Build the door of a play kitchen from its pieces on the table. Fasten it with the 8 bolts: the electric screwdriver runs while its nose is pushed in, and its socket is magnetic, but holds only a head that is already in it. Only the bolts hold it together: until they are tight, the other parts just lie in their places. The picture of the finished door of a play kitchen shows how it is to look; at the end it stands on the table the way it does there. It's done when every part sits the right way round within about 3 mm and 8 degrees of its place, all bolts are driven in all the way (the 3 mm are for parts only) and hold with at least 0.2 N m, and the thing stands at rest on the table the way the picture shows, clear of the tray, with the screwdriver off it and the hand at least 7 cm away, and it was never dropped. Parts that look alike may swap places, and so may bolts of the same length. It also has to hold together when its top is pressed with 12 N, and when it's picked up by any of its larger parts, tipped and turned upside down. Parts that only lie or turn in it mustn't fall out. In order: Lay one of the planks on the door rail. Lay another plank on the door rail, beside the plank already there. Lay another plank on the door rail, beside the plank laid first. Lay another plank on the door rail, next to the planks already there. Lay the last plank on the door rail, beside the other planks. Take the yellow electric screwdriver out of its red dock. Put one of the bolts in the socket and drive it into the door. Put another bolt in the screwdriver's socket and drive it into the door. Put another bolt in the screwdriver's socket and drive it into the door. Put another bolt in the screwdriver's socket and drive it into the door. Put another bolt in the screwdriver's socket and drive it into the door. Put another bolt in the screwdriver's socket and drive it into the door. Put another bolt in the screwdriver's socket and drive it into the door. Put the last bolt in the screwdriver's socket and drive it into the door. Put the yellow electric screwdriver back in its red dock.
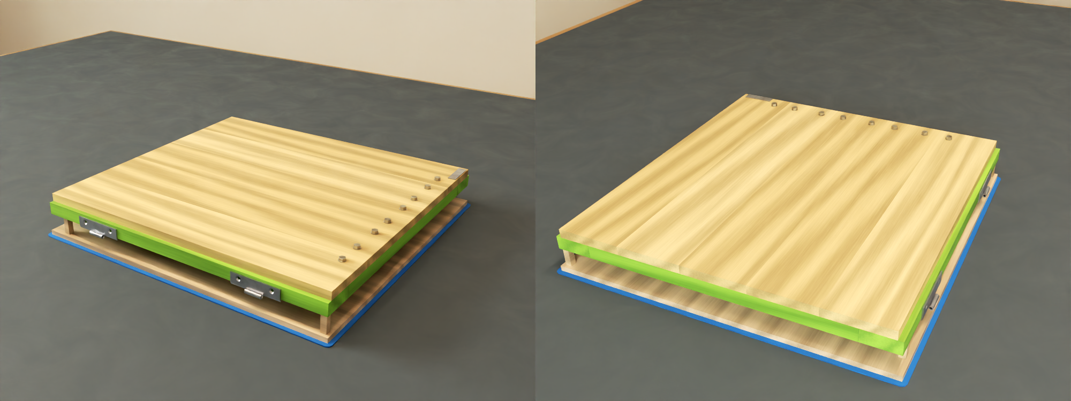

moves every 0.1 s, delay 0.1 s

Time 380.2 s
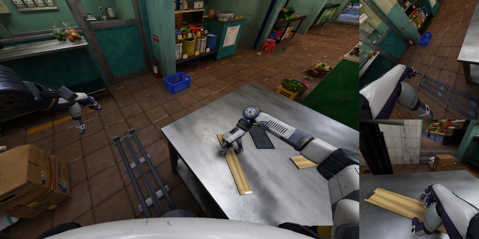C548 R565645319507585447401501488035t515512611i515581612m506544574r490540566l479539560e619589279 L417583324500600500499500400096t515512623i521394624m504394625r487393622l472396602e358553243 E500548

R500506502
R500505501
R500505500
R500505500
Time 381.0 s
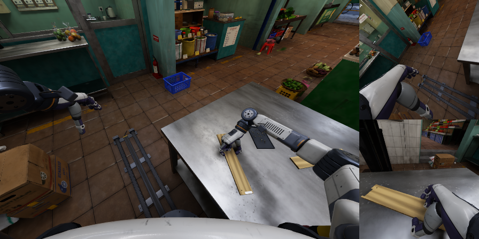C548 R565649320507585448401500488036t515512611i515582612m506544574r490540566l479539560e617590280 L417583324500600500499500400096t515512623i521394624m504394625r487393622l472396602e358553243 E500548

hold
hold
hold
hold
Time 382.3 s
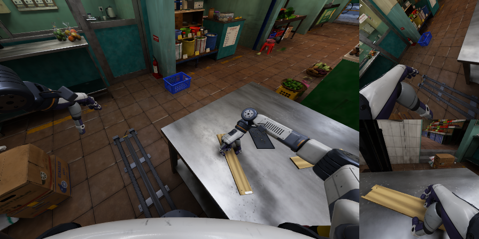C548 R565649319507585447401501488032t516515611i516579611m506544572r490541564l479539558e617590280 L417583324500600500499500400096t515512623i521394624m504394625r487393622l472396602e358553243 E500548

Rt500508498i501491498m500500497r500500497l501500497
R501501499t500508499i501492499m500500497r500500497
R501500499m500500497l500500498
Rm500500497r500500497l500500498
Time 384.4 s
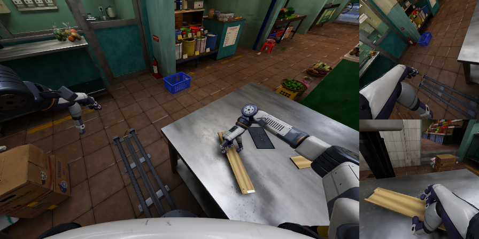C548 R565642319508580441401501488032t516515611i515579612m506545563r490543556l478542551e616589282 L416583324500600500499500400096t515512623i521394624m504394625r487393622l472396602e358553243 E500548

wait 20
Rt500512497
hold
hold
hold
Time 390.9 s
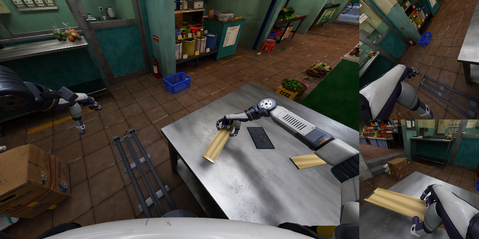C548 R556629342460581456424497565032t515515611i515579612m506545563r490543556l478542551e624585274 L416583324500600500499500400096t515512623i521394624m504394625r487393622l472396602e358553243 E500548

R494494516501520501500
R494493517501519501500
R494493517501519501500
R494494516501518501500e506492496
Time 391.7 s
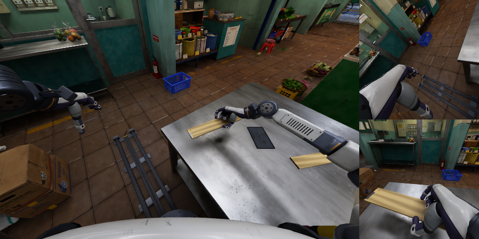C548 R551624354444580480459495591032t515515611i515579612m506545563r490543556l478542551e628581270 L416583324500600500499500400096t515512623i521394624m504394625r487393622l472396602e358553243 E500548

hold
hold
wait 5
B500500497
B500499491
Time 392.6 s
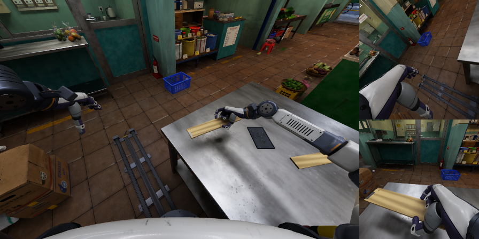C548 R551624354444580480459494591032t515515611i515579612m506545563r490543556l478542551e628581270 L417583324500600500499500400096t515512623i521394624m504394625r487393622l472396602e358553243 E500548

B499499484
B498500476
B498499468
B498498461
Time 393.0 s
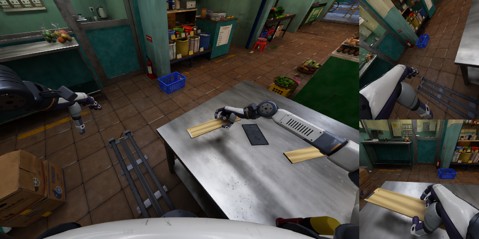C548 R551624354444580480460494591032t515515611i515579612m506545563r490543556l478542551e628581270 L417583324500600500499500400096t515512623i521394624m504394625r487393622l472396602e358553243 E500548

B498498455
B497497449
B497497443
B496496437
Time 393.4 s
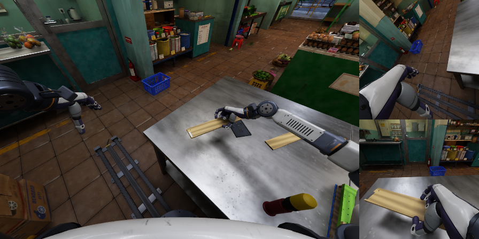C548 R551624354444580480460494591032t515515611i515579612m506545563r490543556l478542551e628581270 L417583324500600500499500400096t515512623i521394624m504394625r487393622l472396602e358553243 E500548

B496496432
B496495428
B497495424
B496495421
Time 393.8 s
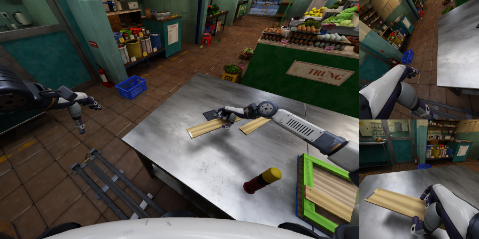C548 R551624354444580480460494591032t515515611i515579612m506545563r490543556l478542551e628581270 L417583324500600500499500400096t515512623i521394624m504394625r487393622l472396602e358553243 E500548

B496494419
B497493417
B497493416
B498493415
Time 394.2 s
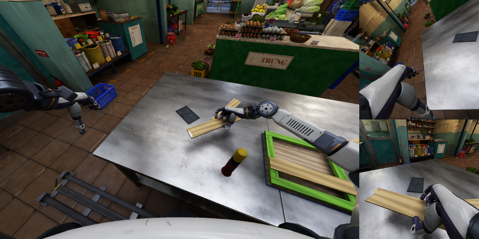C548 R551624354444580480460494591032t515515611i515579612m506545563r490543556l478542551e628581270 L416583324500600500499500400096t515512623i521394624m504394625r487393622l472396602e358553243 E500548

B498493415
B498493416
B499493418
B500494421
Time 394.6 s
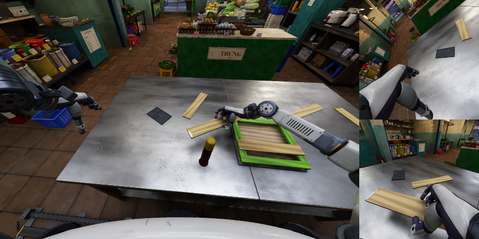C548 R551624354444580480460494591032t515515611i515579612m506545563r490543556l478542551e628581270 L416583324500600500499500400096t515512623i521394624m504394625r487393622l472396602e358553243 E500548

B500494424
B500494428
B500494431
B501495435
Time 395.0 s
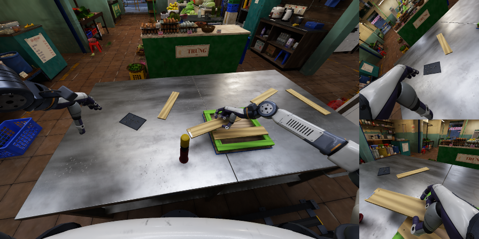C548 R551624354444580480460494591032t515515611i515579612m506545563r490543556l478542551e628581270 L417583324500600500499500400096t515512623i521394624m504394625r487393622l472396602e358553243 E500548

B501496441
B501496447
B501497454
B501497460
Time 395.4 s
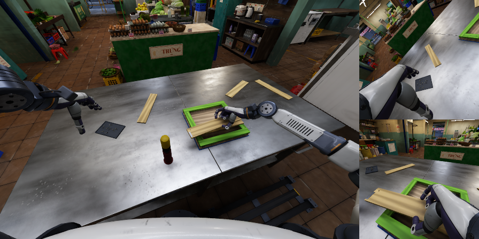C548 R551624354444580480460494591032t515515610i515579612m506545563r490543556l478542551e626581272 L416583324500600500499500400096t515512623i521394624m504394625r487393622l472396602e357553241 E500548

B501498468
B501498475
B500499481
B500499489
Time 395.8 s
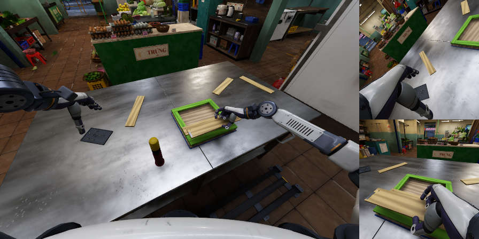C548 R551624354444580480460494591032t515515610i515579612m506545563r490543556l478542551e628581270 L416583324499600500499500400096t515512623i521394624m504394625r487393622l472396602e358553243 E500548

hold
hold
hold
hold
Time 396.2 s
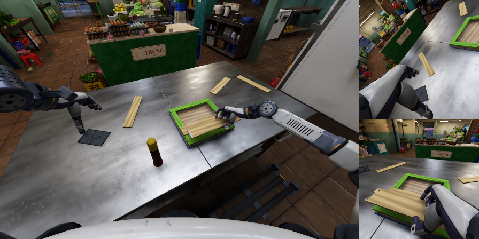C548 R551624354444580480460494591032t515515610i515579612m506545563r490543556l478542551e628581270 L417583324500600500499500400096t515512623i521394624m504394625r487393622l472396602e358553243 E500548

hold
hold
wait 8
R499501500
R495507502500499500500
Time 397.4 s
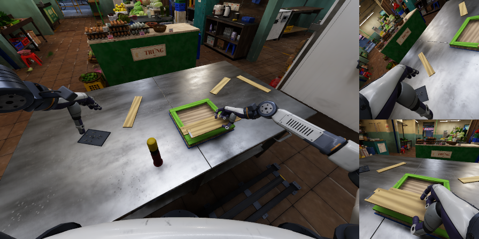C548 R551624354444580480459494591032t515515610i515579612m506545563r490543556l478542551e628581270 L416583324500600500499500400096t515512623i521394624m504394625r487393622l472396602e358553243 E500548

R493513502500498500500
R495517501
R499519501
R500519500
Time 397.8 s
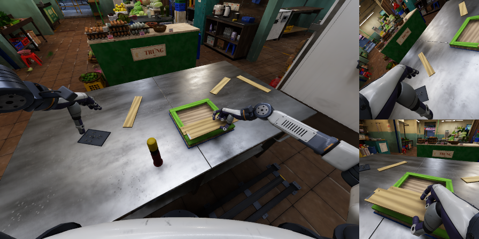C548 R549630354444580479458494591032t515515610i515579612m506545563r490543556l478542551e625584271 L417583324500600500499500400096t515512623i521394624m504394625r487393622l472396602e358553243 E500548

R500515500t501511498
R500508500
R500502501
hold
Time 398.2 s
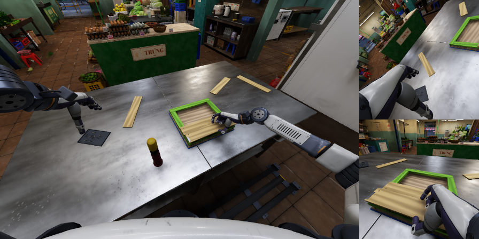C548 R549635355444580479458494591032t516515611i515579612m506545563r490543556l478542551e624586272 L417583324500600500499500400096t515512623i521394624m504394625r487393622l472396602e358553243 E500548

hold
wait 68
R500501499500500501500
R499503499
R498504500
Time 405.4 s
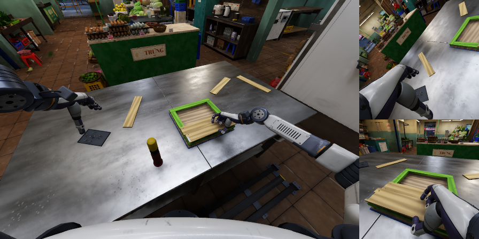C548 R549635355444580479458494591032t516515611i515579612m506545563r490543556l478542551e624587271 L417583324500600500499500400096t515512623i521394624m504394625r487393622l472396602e358553243 E500548

R498504500501501499500
R499504499502501498500
R500503499502500496500
R499502500502500497500
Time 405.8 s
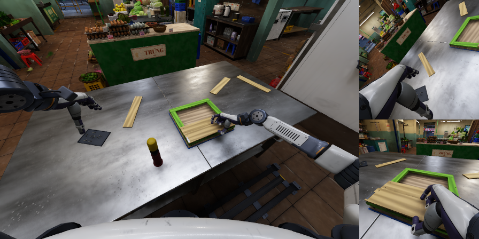C548 R548637354445581481459493591032t516515611i515579612m506545563r490543556l478542551e624587271 L417583324500600500499500400096t515512623i521394624m504394625r487393622l472396602e358553243 E500548

R500502500501500498500
R500504499
R500503500
R500503500
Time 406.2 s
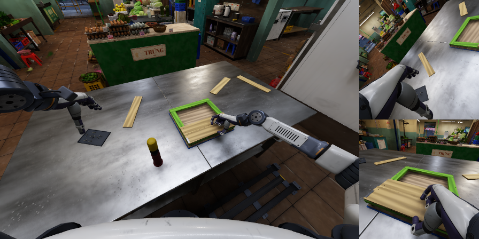C548 R548638354447583482458493591032t516515611i515579612m506545563r490543556l478542551e624587271 L417583324500600500499500400096t515512623i521394624m504394625r487393622l472396602e358553243 E500548

R500500500
hold
hold
hold
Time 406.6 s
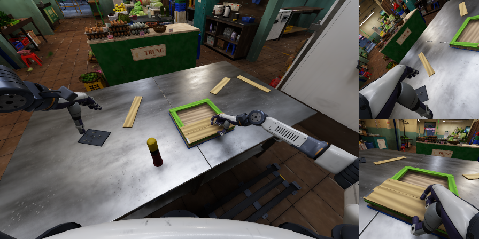C548 R548638354447583482458493591032t516515611i515579612m506545563r490543556l478542551e624587271 L416583324500600500499500400096t515512623i521394624m504394625r487393622l472396602e358553243 E500548

hold
hold
hold
hold
hold
hold
hold
hold
hold
hold
hold
hold
hold
hold
hold
hold
hold
hold
hold
hold
hold
hold
Rt500512497
hold
hold
hold
Rt499511498
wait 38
Rt499511497
hold
hold
hold
hold
hold
hold
R499500501
R499500502
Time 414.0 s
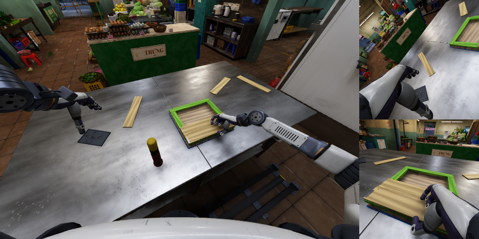C548 R548638355447583482458493591032t516515610i515579612m506545563r490543556l478542551e624587272 L417583324500600500499500400096t515512623i521394624m504394625r487393622l472396602e358553243 E500548

hold
R500500502t499509499i501491498
R500499501t500503500i500497500
Rt500499502i500501502
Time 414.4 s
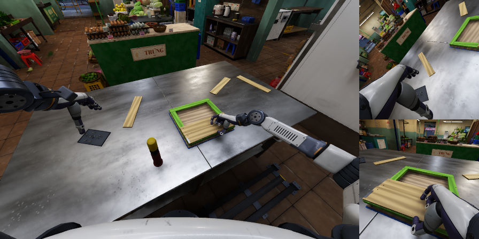C548 R548638355447583482458493591032t515515611i515579612m506545563r490543556l478542551e624587272 L416583324500600500499500400096t515512623i521394624m504394625r487393622l472396602e358553243 E500548

Rt500498503i500502503
R500500500501500500500
R499501500504501500500i500501501m500500501r500499501l500500501
R499502500507501500500
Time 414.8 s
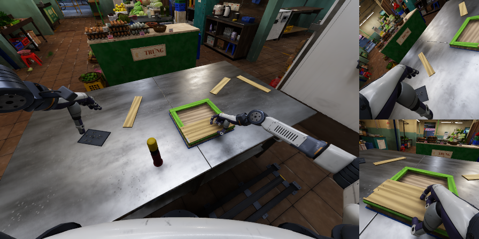C548 R548638355447583484459491591034t515513613i515580614m506545563r490542556l479542551e624587271 L417583324500600500499500400096t515512623i521394624m504394625r487393622l472396602e358553243 E500548

R499501501506501501500
Rt499500500
R499501502t500500499m500500501r500500501l500499500
R499501502
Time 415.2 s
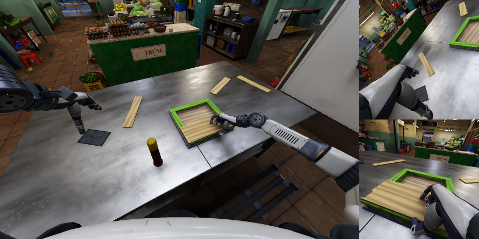C548 R548638356446584489460486590036t516512613i515580615m506545564r490542557l478542552e625588270 L417583324500600500499500400096t515512623i521394624m504394625r487393622l472396602e358553243 E500548

R499501502t500501500
R499500502
R499500502t499502500
Rt499503500
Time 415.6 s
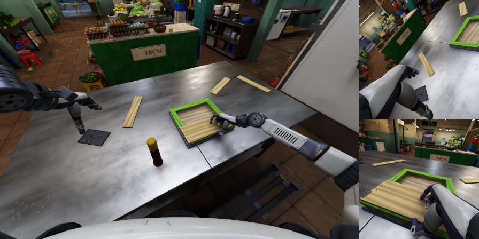C548 R547638357446584489460486590037t516511613i515580615m506545565r490542558l478541552e624588271 L416583324500600500499500400096t515512623i521394624m504394625r487393622l472396602e358553243 E500548

R501500499t499504500
R502500497
R502499497t499504500
R500497498499500500500t500502500
